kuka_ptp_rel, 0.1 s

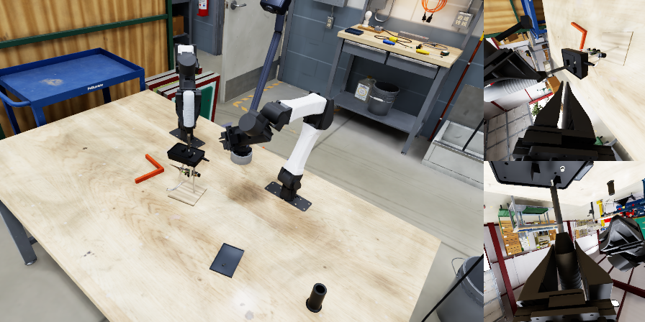R joints 48 -11 92 34 89 -1, 332 1 319, 60 68 -42, -75 66 -1, 36. L joints 11 -21 106 52 38 29, 279 110 288, 28 -85 -45, 21 51 -83, 6. Camera 1019 725 921, -65 -46 -60, -63 77 9

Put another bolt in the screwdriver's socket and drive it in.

R: PTP_REL {A1 0.21, A2 -0.01, A3 0.25, A4 -0.13, A5 0.04, A6 0.10}
R: GRIP(25.6)
L: PTP_REL {A1 0.85, A2 -0.54, A3 0.81, A4 -1.32, A5 0.49, A6 -5.13}
